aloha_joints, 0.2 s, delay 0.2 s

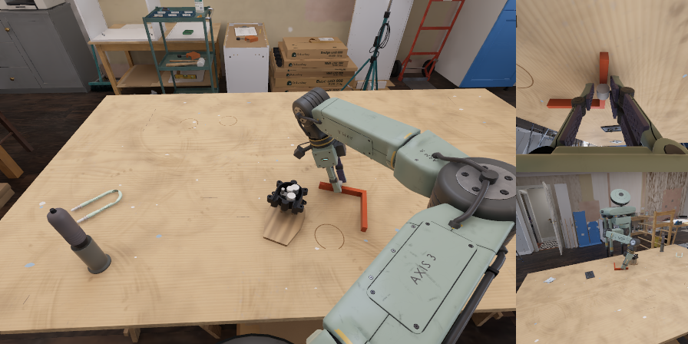R joints 60 101 -98 89 -97 101 -44, 736 -248 36, -13 -40 -91, 95 -30 0, 27. Torso joints 577. Base. Camera 239 -3 552, 73 -3 -68, -4 -100 0
[1.041, 1.763, -1.708, 1.560, -1.685, 1.755, -0.775, 0.22, 0.577, 0.000, 0.000, 0.000]

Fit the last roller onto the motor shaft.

[0.995, 1.792, -1.774, 1.551, -1.693, 1.762, -0.751, 0.08, 0.580, 0.000, 0.000, 0.000]
